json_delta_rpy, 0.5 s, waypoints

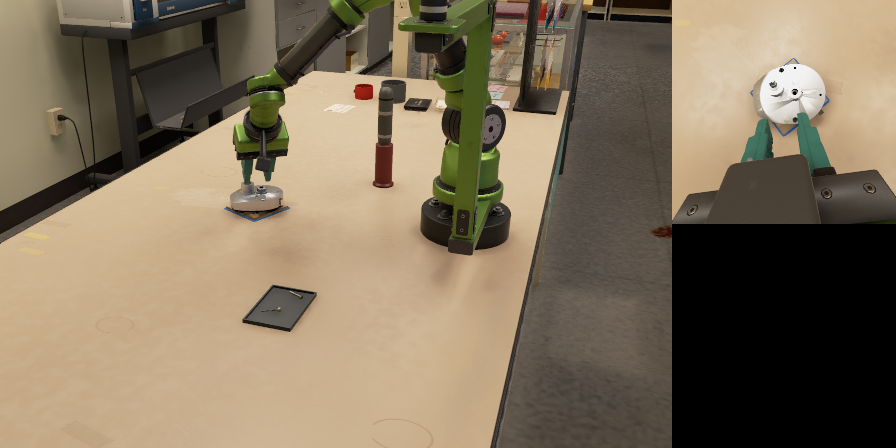R 400 82 97, 32 -41 -85, -80 -60 0, 30. Camera -180 1260 576, 30 -86 -41, -94 -33 0

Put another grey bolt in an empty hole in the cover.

{"arm": {"position": {"x": -3.6, "y": 5.5, "z": 2.3}, "rotation": {"roll": -1.5, "pitch": 1.4, "yaw": 3.4}}}
